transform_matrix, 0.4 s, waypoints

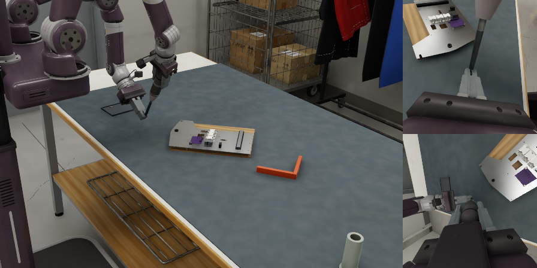R 429 -98 235, 18 49 -85, 19 -87 -46, 36. L 409 0 66, 9 -74 -67, -99 -12 0, 2. Base. Camera -430 -1482 845, 54 71 -45, 80 -59 2
right matrix: 0.964 0.195 0.181 0.429 0.084 -0.868 0.489 -0.098 0.252 -0.456 -0.854 0.235; gripper: 0.036
left matrix: 0.081 -0.993 0.085 0.409 -0.663 -0.118 -0.740 0.000 0.745 0.004 -0.668 0.066; gripper: 0.002
base: 0.000 0.000 0.000

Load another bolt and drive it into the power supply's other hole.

right matrix: 0.963 0.192 0.187 0.429 0.079 -0.870 0.486 -0.098 0.256 -0.454 -0.854 0.235; gripper: 0.026
left matrix: 0.081 -0.993 0.085 0.408 -0.661 -0.117 -0.741 -0.001 0.746 0.004 -0.666 0.066; gripper: 0.017
